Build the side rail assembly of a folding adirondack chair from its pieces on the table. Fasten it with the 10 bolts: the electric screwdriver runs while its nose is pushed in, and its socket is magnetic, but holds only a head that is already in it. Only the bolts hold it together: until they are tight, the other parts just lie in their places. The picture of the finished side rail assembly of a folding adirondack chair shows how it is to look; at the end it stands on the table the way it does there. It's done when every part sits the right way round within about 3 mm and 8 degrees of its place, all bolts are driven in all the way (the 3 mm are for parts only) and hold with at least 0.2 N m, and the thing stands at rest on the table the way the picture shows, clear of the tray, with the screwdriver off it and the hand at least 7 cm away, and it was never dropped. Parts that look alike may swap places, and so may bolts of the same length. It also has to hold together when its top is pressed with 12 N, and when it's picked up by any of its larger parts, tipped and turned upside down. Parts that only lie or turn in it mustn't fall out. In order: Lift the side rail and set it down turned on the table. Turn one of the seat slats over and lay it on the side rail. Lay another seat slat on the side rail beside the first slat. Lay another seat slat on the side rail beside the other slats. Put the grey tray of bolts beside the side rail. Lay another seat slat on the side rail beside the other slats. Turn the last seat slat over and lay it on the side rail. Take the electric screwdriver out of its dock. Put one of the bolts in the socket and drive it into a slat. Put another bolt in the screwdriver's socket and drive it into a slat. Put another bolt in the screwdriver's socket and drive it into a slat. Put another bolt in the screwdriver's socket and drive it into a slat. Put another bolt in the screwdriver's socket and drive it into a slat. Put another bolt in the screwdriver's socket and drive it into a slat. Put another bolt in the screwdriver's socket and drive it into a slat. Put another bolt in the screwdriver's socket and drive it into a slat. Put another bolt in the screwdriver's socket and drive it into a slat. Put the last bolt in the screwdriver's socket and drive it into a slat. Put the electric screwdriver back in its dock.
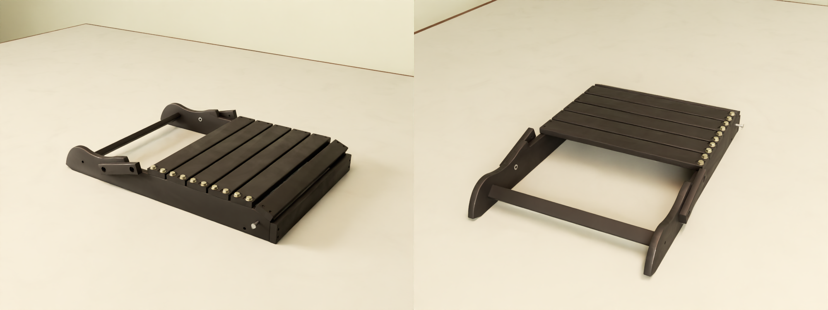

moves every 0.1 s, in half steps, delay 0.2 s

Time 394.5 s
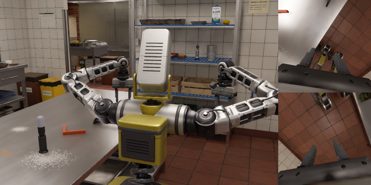C514 R595608567500600500425500566050e632579511 L472608615500600500600500497056e407576596

B444500500
B448500500
B453500500
B458500500
B463500500
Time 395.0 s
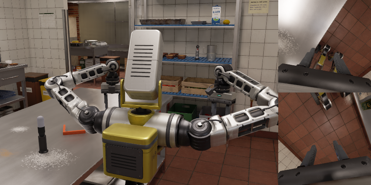C514 R585608540500600500425500566050e621579484 L462608588500600500600500497056e396576569

B467500500
B473500500
B478500500
B484500500
B490500500
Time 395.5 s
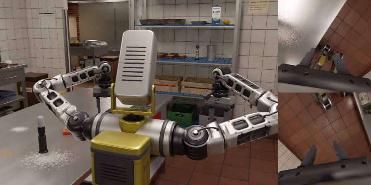C514 R579608524500600500425500566050e615579468 L456608573500600500600500497056e390576553

B496500501
R500502504500498500500 L498502500498498500500 B499500507
R495500511500496500500 L487500495500496500500 B500500519
R484500524500492500500 L473500491500492500500 B500500534
R475500533500490500500 L462500486500490500500 B500500548
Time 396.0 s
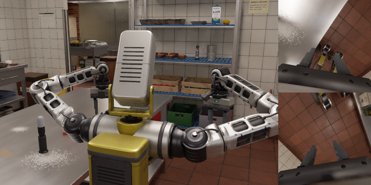C514 R576608525500600500422500563050e614579470 L451608569499600500600501501056e386577548

R472500537500488500500 L460502482500488500500 B500500559
R473498533500490500500 L462500480500488500500 B500500567
R476500525500490500500 L470500483500490500500 B500500573
R482500516 L478500486500494500500 B500500575
R487500509502496500500 L489500489500496500500 B500500573
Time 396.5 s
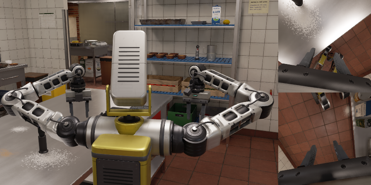C514 R554608551500600499407500536050e606576507 L421609553500600500595500533056e366582517

R496500502 L498498496 B500500568
R508500495500502500500 L507498505498502500500 B500500560
R517500490500506500500 L514500515498506500500 B500500550
R527500487500508500500 L518500522500508500500 B500500537
R535500484500510500500 L523500530500510500500 B500500522
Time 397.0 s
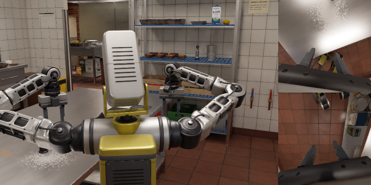C514 R532608564500600500401500513050e593577534 L403608535500600499584500554056e358582487

R540500480500512500500 L530500535500512500500
R540500480500512500500e530508465 L530500535500512500500e516474535
R533500484500510500500 L523500526500510500500
R519500490 L514500515
L505500508502502500500
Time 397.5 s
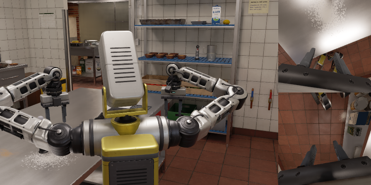C514 R538608561500600500402500519050e597579531 L407608540500600499587500549056e361577491

R502500498500500500500 L500500502
R500500500
hold
R500500500
L500500500
R500500500
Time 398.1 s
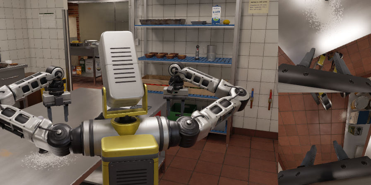C514 R539608561500600500402500519050e598579530 L408608541500600500588500548056e361576491

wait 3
L498500500
L494502501500494500500
L484506500500486500500
L470510501500474500500
L454514503500462500500
L440520506500450500500
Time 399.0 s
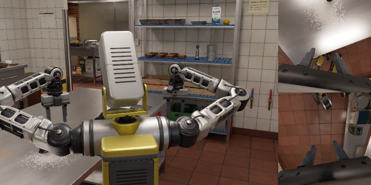C514 R539608561500600500402500519050e598579530 L404610541500600500582500557056e360578489

L428524508500438500500
L416526507500428500500
L408528504500424500500
L406530504500422500500
L408530506500420500500
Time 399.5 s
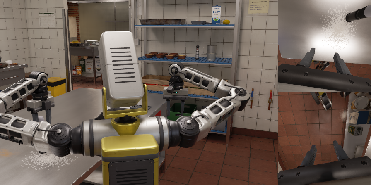C514 R539608561500600500402500519050e598579530 L385616543501600500537500593056e356586481

L410528506500420502500
L412528505500422502500
L411528510500422500500e499504492
L409528512500422500500
L407526512500422502500
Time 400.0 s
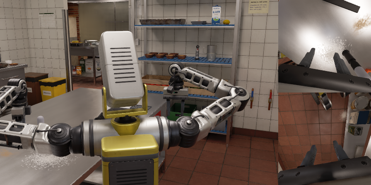C514 R539608561500600500402500519050e598579530 L361624545501600500465501594056e355591476

L409528510500420502500
L411530510500420502500
L412530507500422500500
L412530509500424500500
L417528511500426502500
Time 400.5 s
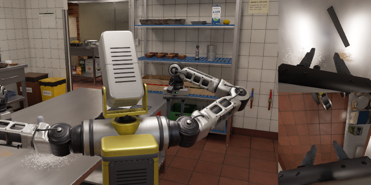C514 R539608561500600500402500519050e598579530 L336632547501600499411501546056e355591480

L427526512500436502500e508488537
L441522508500448502500
L454514507500460502500
L466510506502472502500
L480504504502486502500
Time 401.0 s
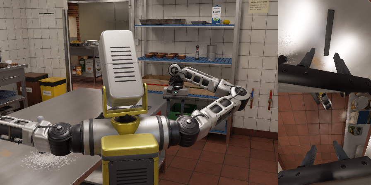C514 R539608561500600500402500519050e598579530 L318638549501600499400501492056e357589489

L492500503
L498500502500498500500
hold
L500500500
hold
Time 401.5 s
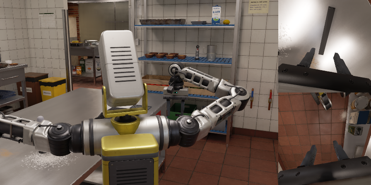C514 R539608561500600500402500519050e598579530 L316639549501600500401501485056e358589492

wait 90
L500502500500500500495
L502510496
L503522492500500500495
L504540485
L506556481500502502496
L508568479
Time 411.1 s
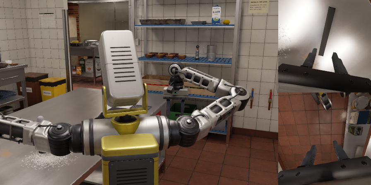C514 R539608561500600500402500519050e598579530 L316642548501600500401501485046e357591489

L508570481500500502500
L504564485
L501552490
L499538494
L500526496
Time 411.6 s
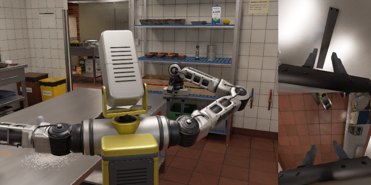C514 R539608561500600500402500519050e598579530 L317659544499600500401499486042e355596483

L500516498
L500508498
hold
L500500500
hold
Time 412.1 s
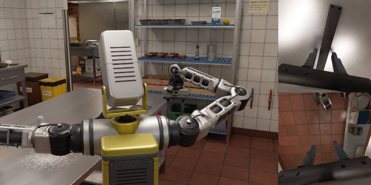C514 R539608561500600500402500519050e598579530 L317664543499600500401499486042e355597483

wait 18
L500500500500500500495
hold
L500500500500500500495
hold
L500500500500500500495
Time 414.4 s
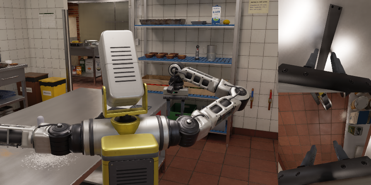C514 R539608561500600500402500519050e598579530 L317664543499600500401499486032e355597483

hold
L500500500500500500495
hold
hold
hold
L500500500500500500495
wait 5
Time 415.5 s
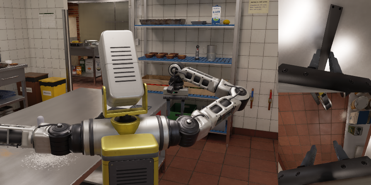C514 R539608561500600500402500519050e598579530 L317664543499600500401499486025e355597483

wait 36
R500496500500500500506 L500496500
R500488500 L500490500
R500474500 L500478500
R500460500 L502464500
R498442500e486464498 L506448501
R498426498e482444486 L512432503
R498410500e476432480 L516416502e501480494
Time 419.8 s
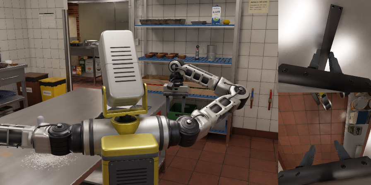C514 R539601561500600500402500519056e596575530 L318658543499600500401499486025e355596481

R500400502e471418471 L520404502
R502400504e465408459 L523398504
R502408502e462410448 L527400505
R504430500e465430453 L531402507
R504458500e477460470 L535402510
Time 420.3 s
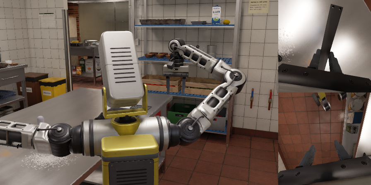C514 R539577561500600500402500519056e588553521 L323634543499600500401499486025e356590480

R502494500 L541408510
R500528500500502500500 L549422511
R500560500 L562440512
R502584500 L574456512
R502600500 L584470515
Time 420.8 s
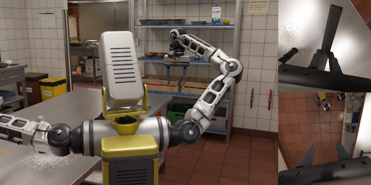C514 R539573561500600500402500520056e588551518 L334611546499600500401499485025e357583483

R502604500 L592484518
R502598502 L596496518
R500582502 L596504514
R500564502 L592514514
R498546500 L588532515e503494510
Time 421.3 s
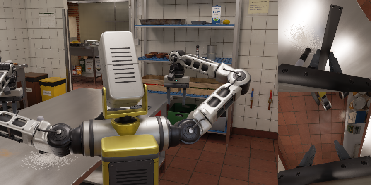C514 R539599561500600500402500520056e596563520 L357606550498600500401498486025e358582485

R498530500 L578550514
R500514500e505514508 L568564513500500498500
L555578510
R500502500 L549586509
R500500498 L539586506
